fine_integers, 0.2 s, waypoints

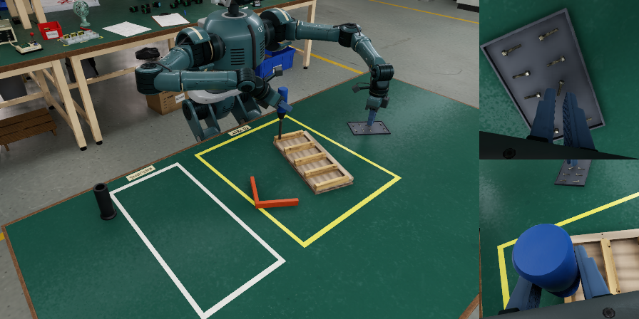R 431 -87 925, 13 76 -64, 98 -18 0, 35. L 570 270 789, 0 0 -100, -34 94 0, 11. Base. Camera 1223 -915 1535, -63 49 -60, 62 78 -1
43121,-8721,92457,-18673,-15647,-8768,3519,56989,27030,78945,5412,-30912,-65,1071,0,0,0

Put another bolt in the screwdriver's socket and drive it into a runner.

43125,-8729,91970,-18675,-15636,-8748,148,56989,27030,78545,5564,-30926,39,1071,9,37,-4
